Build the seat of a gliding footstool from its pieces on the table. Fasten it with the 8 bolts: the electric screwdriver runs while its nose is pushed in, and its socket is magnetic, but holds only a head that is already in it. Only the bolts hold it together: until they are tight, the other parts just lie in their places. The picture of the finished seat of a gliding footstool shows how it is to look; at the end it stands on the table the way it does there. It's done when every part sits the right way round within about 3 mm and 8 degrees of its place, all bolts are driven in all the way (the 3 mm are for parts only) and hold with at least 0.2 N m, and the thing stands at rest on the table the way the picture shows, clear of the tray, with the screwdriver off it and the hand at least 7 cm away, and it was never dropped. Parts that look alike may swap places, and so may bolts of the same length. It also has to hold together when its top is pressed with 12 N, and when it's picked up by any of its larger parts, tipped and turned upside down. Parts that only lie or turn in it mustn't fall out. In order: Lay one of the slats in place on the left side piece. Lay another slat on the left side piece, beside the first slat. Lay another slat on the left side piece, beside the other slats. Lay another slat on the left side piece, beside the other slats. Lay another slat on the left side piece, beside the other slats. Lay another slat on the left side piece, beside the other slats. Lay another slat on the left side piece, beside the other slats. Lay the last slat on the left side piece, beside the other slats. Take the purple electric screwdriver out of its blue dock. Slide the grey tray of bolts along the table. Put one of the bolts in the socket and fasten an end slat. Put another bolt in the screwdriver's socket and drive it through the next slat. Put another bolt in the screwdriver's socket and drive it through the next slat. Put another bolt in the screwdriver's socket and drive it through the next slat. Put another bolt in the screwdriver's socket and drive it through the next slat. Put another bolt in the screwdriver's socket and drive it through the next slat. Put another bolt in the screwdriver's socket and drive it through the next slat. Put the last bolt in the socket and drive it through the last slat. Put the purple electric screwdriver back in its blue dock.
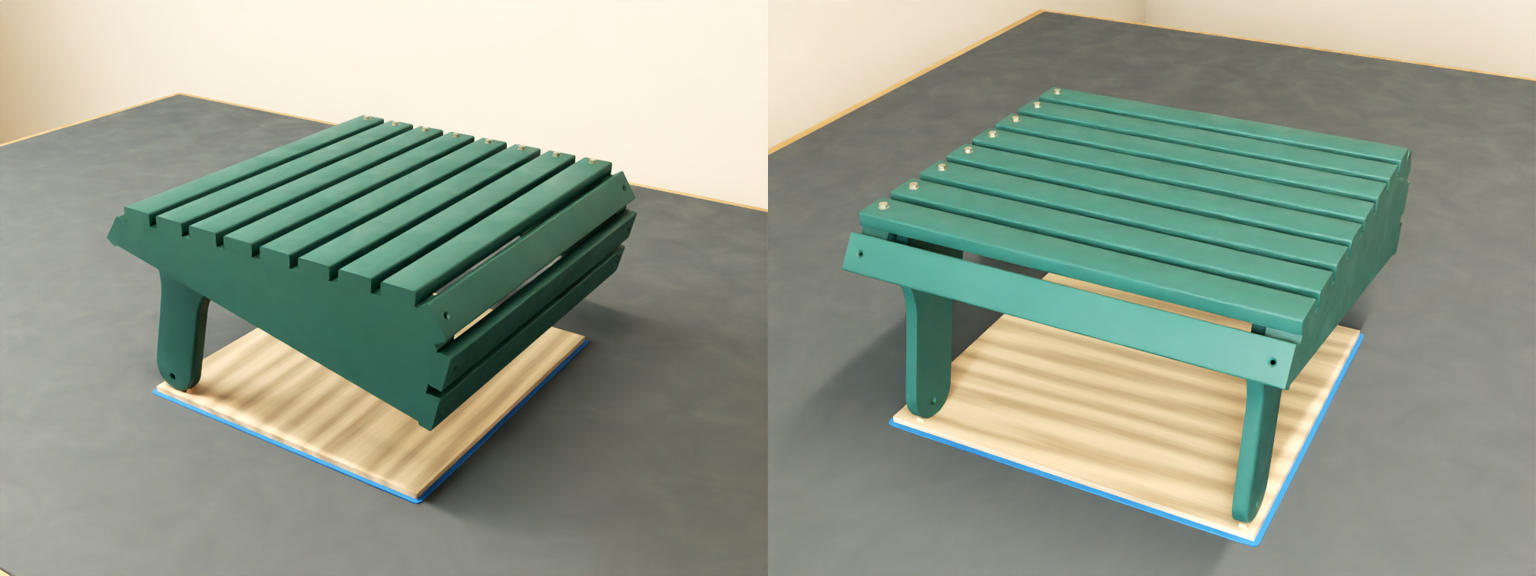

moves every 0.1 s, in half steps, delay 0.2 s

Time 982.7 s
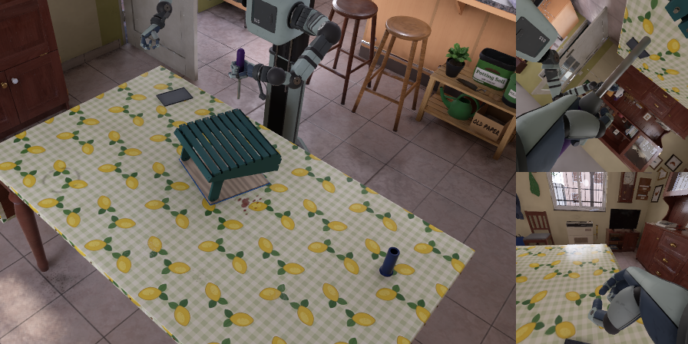C543 R408797760527572436405507468003t515528590i515551592m505537562r492534555e450704817 L494767678402510484515493401000t530447587i517470558m504471558r493473554e590731699

Lm501491492
hold
Lr499492490
hold
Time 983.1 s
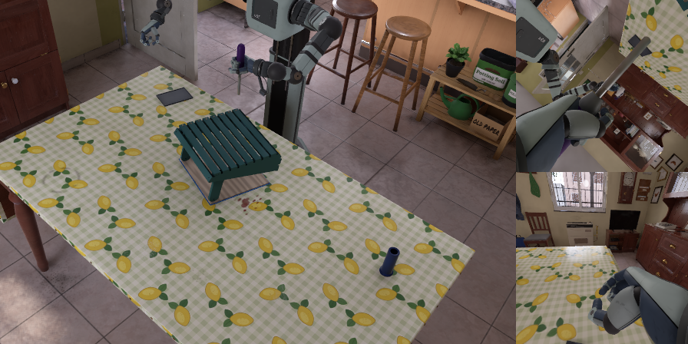C543 R408793760527572436405507468003t515528590i515551592m505537562r492534555e450700817 L494763678402509485515493401000t530447587i517470558m505471558r493473553e590726699

hold
hold
Lm499491493
B502505500
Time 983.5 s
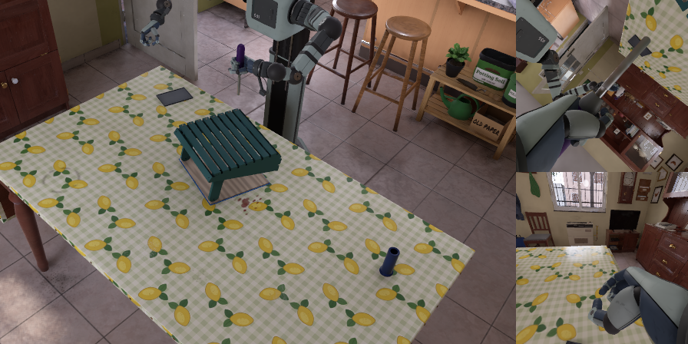C543 R408793760527572436405507468003t515528590i515551592m505537562r492534555e450700817 L494763678402510485515493401000t530447587i517470558m505471558r492473553e590726699

B504514500
B507524500
B510532500
B513540500
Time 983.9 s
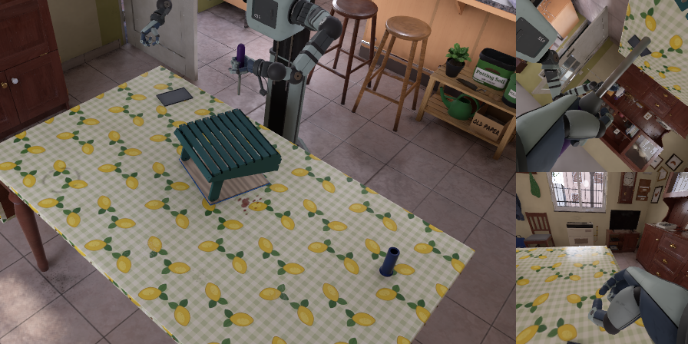C543 R409793759527571435405507468003t515528590i515551592m505537562r492534555e451700814 L494763677402510484515492401000t530447587i517470558m504471558r492473553e591726697

B515548500
R501498502 L503498501 B517554500
B518559499
B519562499
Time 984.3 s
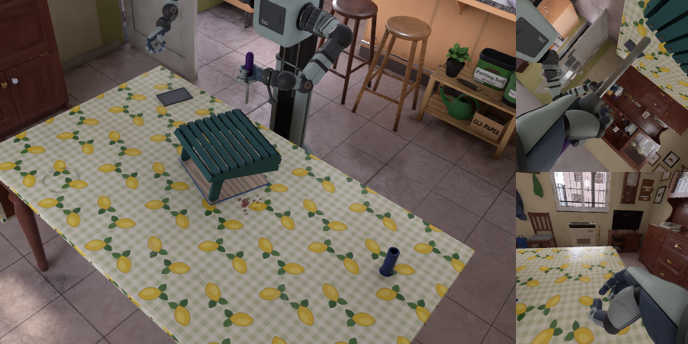C543 R418793743527572436405507468003t515528590i515551592m505537562r492534555e460700800 L503763662402510484515493401000t530447587i517470558m504471558r492473553e600727682

B520565500
B521567500
B521567500
Lm501491492 B520565500
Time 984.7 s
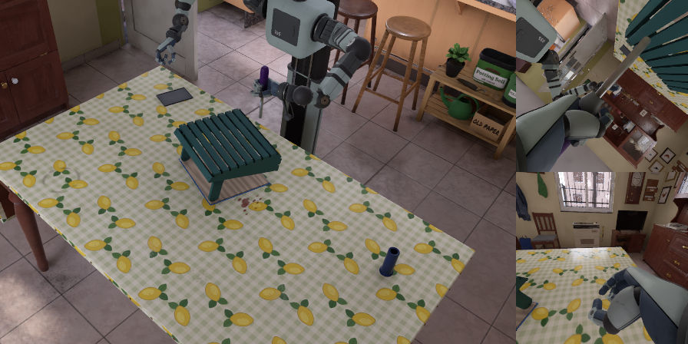C543 R432793721527572436405507468003t515528590i515551592m505537562r492534555e474700778 L517763639402510485515493401000t530447587i517470558m504471558r492473553e614726659

B519562500
B518558499
B517552500
B514546500
